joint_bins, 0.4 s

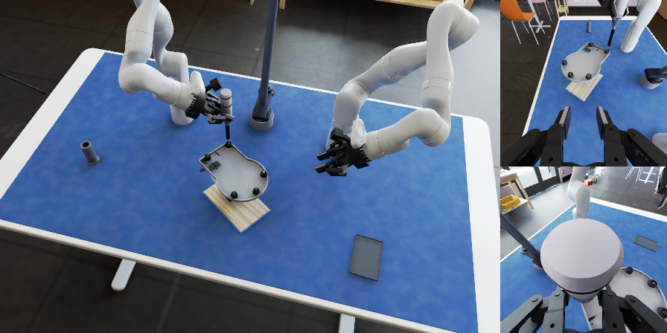R joints 4 13 -7 105 -45 85 -58, 307 -59 355, -39 67 -63, 87 50 0, 35. L joints -70 29 -68 98 -20 75 100, 418 270 350, 0 -72 -70, -100 0 0, 39. Camera 1166 220 1309, -57 -13 -81, -24 97 2

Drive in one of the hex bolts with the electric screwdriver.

129 131 128 131 128 124 131 0 128 128 128 128 128 128 128 115
